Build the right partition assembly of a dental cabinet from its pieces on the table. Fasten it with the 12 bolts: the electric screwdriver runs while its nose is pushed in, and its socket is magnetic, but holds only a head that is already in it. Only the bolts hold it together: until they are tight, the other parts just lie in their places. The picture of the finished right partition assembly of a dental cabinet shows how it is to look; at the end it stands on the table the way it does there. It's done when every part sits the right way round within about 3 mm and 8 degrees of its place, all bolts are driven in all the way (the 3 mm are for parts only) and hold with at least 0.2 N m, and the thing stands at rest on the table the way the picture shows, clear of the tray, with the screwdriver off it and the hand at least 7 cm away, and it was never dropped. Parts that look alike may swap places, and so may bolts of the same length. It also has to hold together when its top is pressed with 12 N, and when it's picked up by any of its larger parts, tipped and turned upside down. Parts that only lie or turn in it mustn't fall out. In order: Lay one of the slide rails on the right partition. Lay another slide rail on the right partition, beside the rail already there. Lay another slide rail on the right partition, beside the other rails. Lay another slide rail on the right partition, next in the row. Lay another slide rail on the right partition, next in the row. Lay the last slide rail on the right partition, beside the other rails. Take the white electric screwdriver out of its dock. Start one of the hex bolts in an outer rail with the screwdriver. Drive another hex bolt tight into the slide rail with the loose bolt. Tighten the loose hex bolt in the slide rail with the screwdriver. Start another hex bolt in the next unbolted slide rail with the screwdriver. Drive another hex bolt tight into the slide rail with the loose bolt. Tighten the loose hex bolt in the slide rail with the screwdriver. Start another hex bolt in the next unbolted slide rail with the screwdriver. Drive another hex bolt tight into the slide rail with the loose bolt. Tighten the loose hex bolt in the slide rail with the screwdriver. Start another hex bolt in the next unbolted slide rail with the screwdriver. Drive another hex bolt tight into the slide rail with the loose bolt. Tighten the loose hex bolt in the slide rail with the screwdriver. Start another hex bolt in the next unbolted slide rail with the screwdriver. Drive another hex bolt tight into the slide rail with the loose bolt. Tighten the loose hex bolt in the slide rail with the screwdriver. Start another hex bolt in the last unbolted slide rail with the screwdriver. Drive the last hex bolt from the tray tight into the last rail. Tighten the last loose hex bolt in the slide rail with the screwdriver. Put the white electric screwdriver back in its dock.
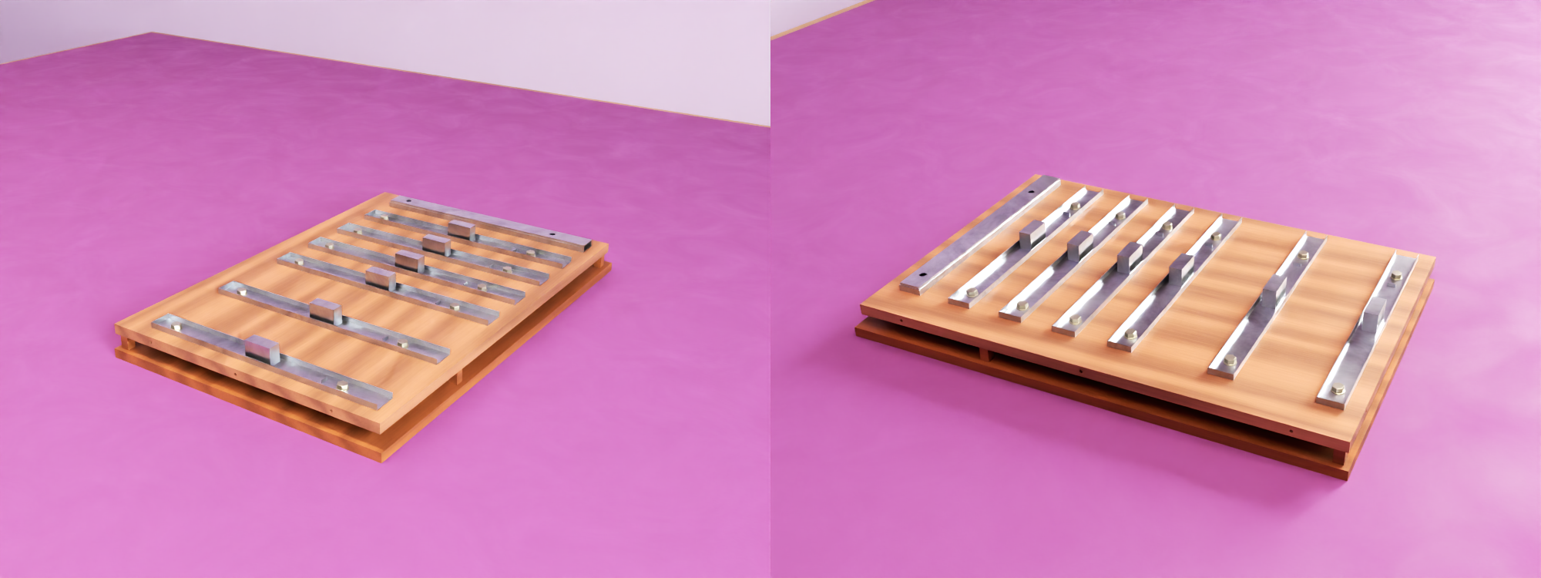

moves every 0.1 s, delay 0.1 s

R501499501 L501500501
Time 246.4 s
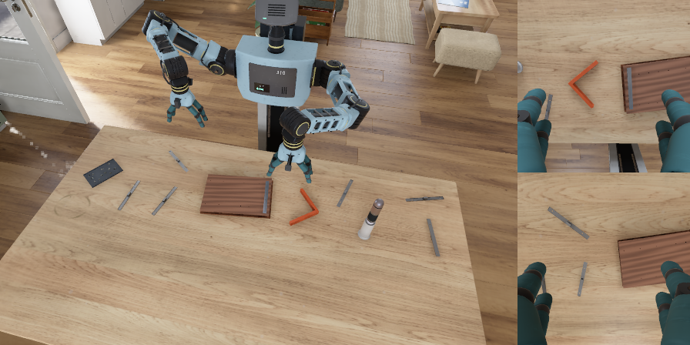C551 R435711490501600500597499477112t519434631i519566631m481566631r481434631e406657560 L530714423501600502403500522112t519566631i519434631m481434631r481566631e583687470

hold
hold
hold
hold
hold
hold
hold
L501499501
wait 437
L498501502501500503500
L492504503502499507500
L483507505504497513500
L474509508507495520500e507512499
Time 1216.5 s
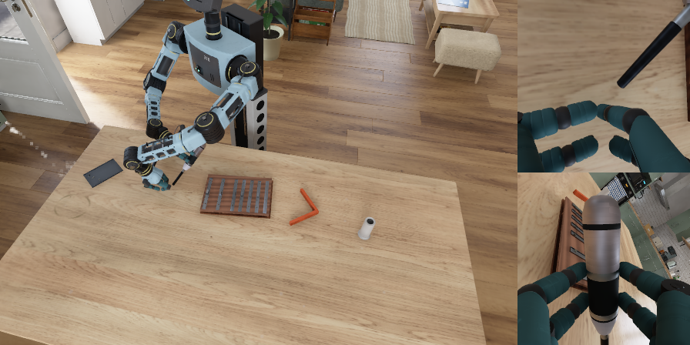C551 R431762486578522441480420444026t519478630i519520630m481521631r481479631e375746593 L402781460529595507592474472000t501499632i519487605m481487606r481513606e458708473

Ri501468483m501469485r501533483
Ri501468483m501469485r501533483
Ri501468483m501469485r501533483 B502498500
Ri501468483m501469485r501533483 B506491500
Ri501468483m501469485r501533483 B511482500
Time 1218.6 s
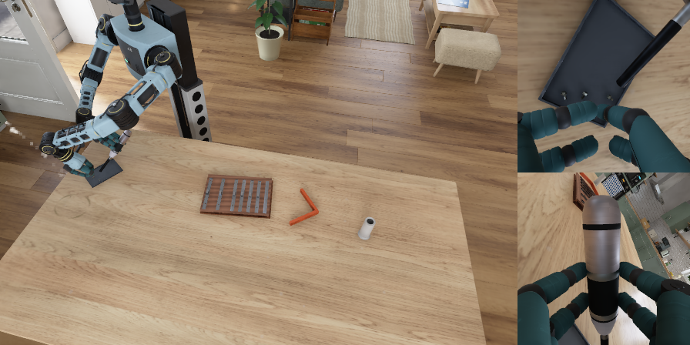C551 R346762506578522441480420444026t519478630i519520630m481521631r481479631e290746612 L316782479529595506592474471000t501499632i519487605m481487606r481513606e374708492

Ri501468483m501469485r501533483
R503499499i501468483m501469485r501533483
Ri501468483m501469485r501533483
Ri501468483m501469485r501533483
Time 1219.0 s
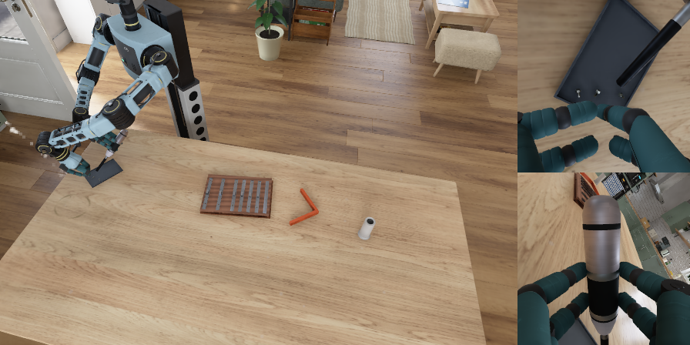C551 R343762506578522441480420444026t519478630i519520630m481521631r481479631e287746613 L314781479529596507592474471000t501499632i519487605m481487606r481513606e371708492

Ri501468483m501469485r501533483
Ri501468483m501469485r501533483
Ri501468484m501469485r501533483
Ri501468484m501469485r501533483
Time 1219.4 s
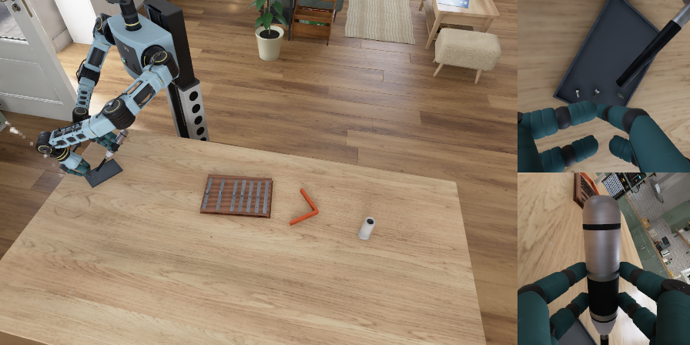C551 R343762506578522441480420444026t519478630i519520630m481521631r481479631e287746613 L314782479529596507592474471000t501499632i519487605m481487606r481513606e371708493

Ri501468484m501469485r501533483
Ri501468483m501469485r501533483
Ri501468484m501469485r501533483
Ri501468484m501469485r501533483
Ri501468484m501469485r501533483
Ri501468484m501469485r501533483
Ri501468484m501469485r501533483
Ri501468484m501469485r501533483
Ri501468484m501469485r501533483
Ri501468484m501469485r501533483
Ri501468484m501469485r501533483
Ri501468484m501469485r501533483
Ri501468484m501469485r501533483
Ri501468484m501469485r501533483
Ri501468484m501469485r501533483
Ri501468484m501469485r501533483
Ri501468484m501469485r501533483
Ri501468484m501469485r501533483
Ri501468484m501469485r501533483
Ri501468484m501469485r501533483
Ri501468484m501469485r501533483
R498503501500501500500i501468484m501469485r501533483 L499504502
R494509500i501468484m501469485r501533483 L496512503
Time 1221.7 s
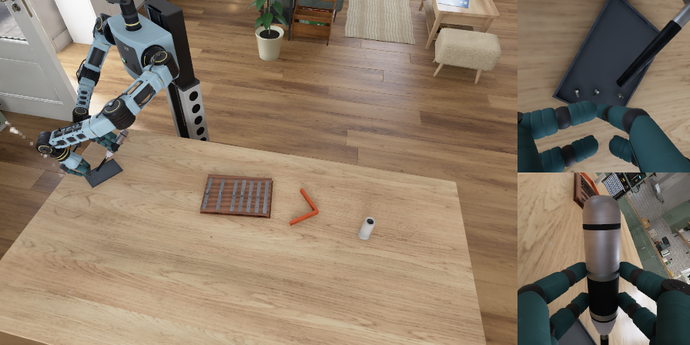C551 R343762506578522441480420444026t519478630i519520630m481521631r481479631e287746613 L314782479529596507592474471000t501499632i519487605m481487606r481513606e371708492

R491513499500502500500i501468484m501469485r501533483 L495517503
R492514499500502500500i501468484m501469485r501533483 L496517503
R494513499i501468484m501469485r501533483 L498513502
R497511500i501468484m501469485r501533483 L500509502
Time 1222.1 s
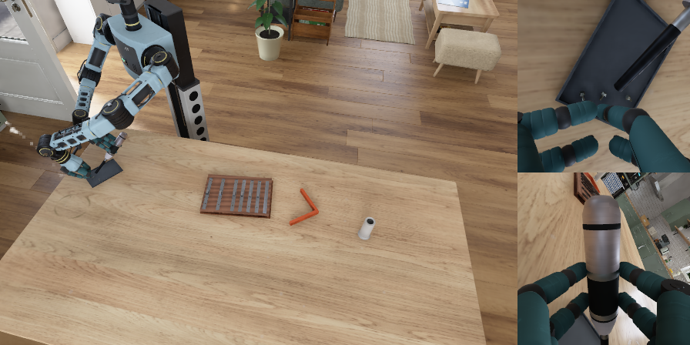C551 R341766505577522440479420444026t519478630i519520630m481521631r481479631e288747613 L312786480529595507592474471000t501499632i519487605m481487606r481513606e368710495

R499509500i501468484m501469485r501533483 L500506501
R499506501i501468484m501469485r501533483 L500504501
R499504501i501468484m501469485r501533483 L501504501
R500503501i501468484m501469485r501533483 L501500501
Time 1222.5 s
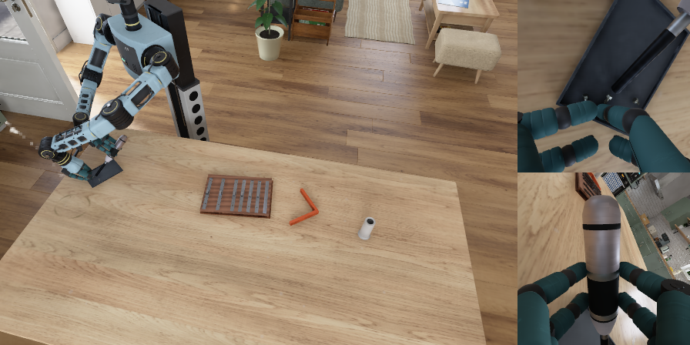C551 R340770505577522440479420444026t519478630i519520630m481521631r481479631e290748613 L312789480529595507592474471000t501499632i519487605m481487606r481513606e366712497

Ri501469484m501468485r501533483
Ri501469484m501468485r501533483 L501501501
Ri501469484m501468485r501533483 Lt500501501
R500500501t500521492i501469484m501468485r501533483
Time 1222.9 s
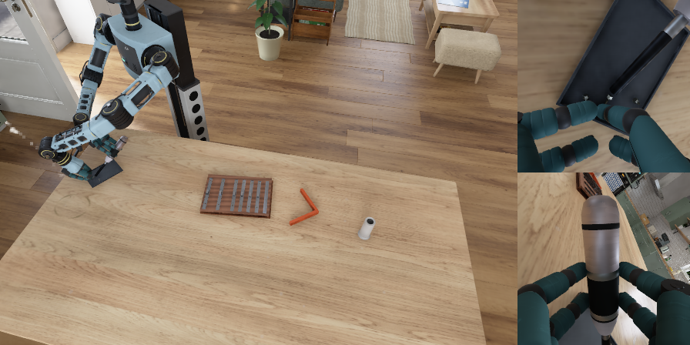C551 R340771505576522439479420444026t518478630i519520630m481521631r481479631e290749613 L312789480529596507592474471000t501499632i519487605m481487606r481513606e366712497

Ri501469484m501468485r501533483
Ri501469484m501468485r501533483 L501501501
Ri501469484m501468485r501532483
Ri501469484m501468485r501532483
Ri501469484m501468485r501532483
Ri501469484m501468484r501532483
Ri501469484m501468484r501532483
Ri501469484m501468484r501532483 Lt500501500
R500499500i501469484m501468484r501532483 L501502501
R499499499i501469484m501468484r501532483 L501503501
R498499498i501469484m501468484r501532483
R498500498i501469484m501468484r501532483
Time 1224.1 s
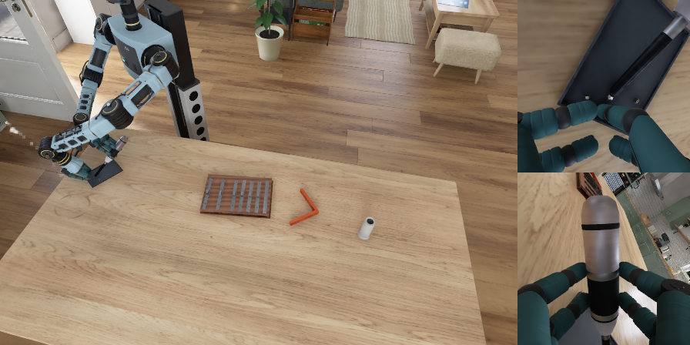C551 R340771505576522439479420444026t518478630i519520630m481521631r481479630e290749613 L312789480529596507592474471000t501500632i519487605m481487606r481513606e366712497

R498500498i501469484m501468484r501532483
Ri501469484m501468484r501532483
R498499499i501469484m501467484r501532483
R498499499i501469484m501467484r501532483 Lt500499500
